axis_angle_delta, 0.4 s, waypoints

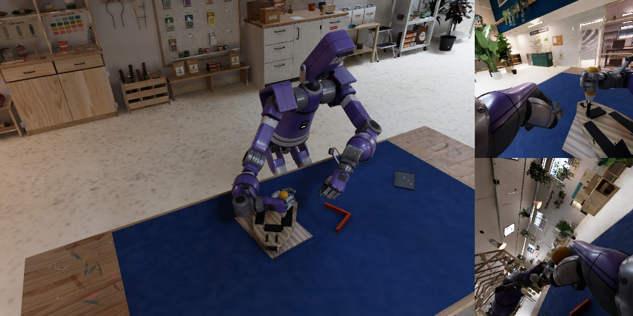R 508 -376 233, -15 98 9, 99 15 8, 0, tips 36 63 103, 20 35 71, 5 34 70, -9 31 65. L 550 -267 189, -19 -50 -84, -77 61 -18, 0, tips 35 -65 102, 21 -42 64, 5 -40 64, -10 -38 58. Base. Camera 1391 -1013 1104, -77 34 -54, 44 90 -5

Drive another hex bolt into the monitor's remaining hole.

right position: 0.0 0.0 -0.4; rotation: 0.99 -0.12 0.07 1.1; thumb: -0.1 0.3 -0.1; index: 0.1 0.8 -1.5; middle: 0.0 0.8 -1.3; ring: -0.2 1.1 -1.0
left position: 0.1 -0.1 -0.1; rotation: -0.06 0.96 0.28 0.7; thumb: 0.0 -0.1 0.0; index: 0.0 0.0 0.1; middle: 0.0 0.0 0.0; ring: 0.0 0.0 0.1
base: 0.0 0.0 0.0
